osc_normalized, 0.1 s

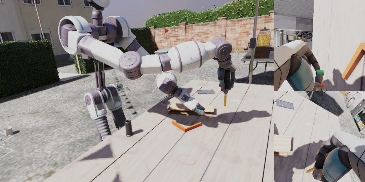R 817 163 1009, -1 -9 -100, 27 96 -9, 25, tips 22 35 153, 33 79 154, 9 82 153. L 705 94 863, 36 64 -68, -87 49 0, 4, tips 25 -39 133, 27 -72 136, 9 -55 81. Base. Camera 1051 -888 1352, -61 73 -31, 78 61 -11

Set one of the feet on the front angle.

[0.000, 0.000, 0.000, 0.000, 0.000, 0.000, 0.83, 0.000, 0.000, 0.000, 0.000, 0.000, 0.000, 0.000, 0.000, 0.000, 0.000, 0.000, 0.000, 0.000, 0.000, 0.000, 1.00, 0.000, 0.000, 0.000, 0.000, 0.000, 0.000, 0.000, 0.000, 0.000, -0.003, 0.105, -0.001]
